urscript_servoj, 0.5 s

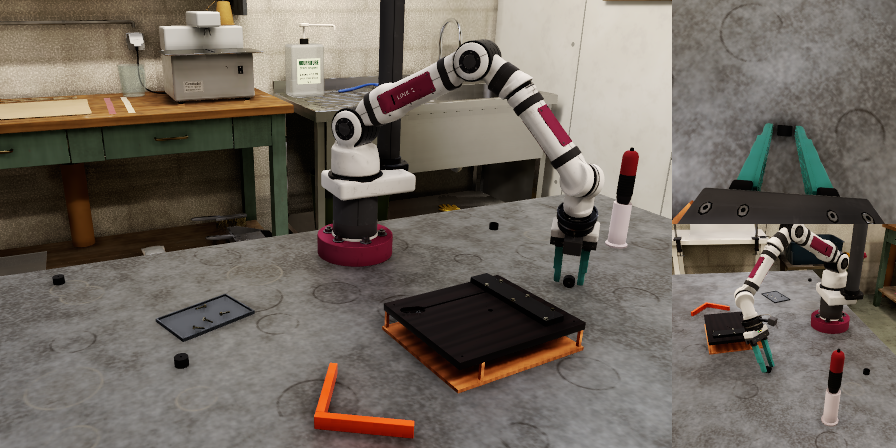R joints -32 55 84 14 59 41, 333 317 23, -27 28 -92, 72 69 0, 32. Camera 1182 -538 537, -87 36 -34, 38 92 0
servoj([-0.5577, 0.9600, 1.4630, 0.2439, 1.0270, 0.7207])
rq_move(153)

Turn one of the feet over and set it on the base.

servoj([-0.9246, 0.9300, 1.4848, -0.6410, 0.9532, 1.7530])
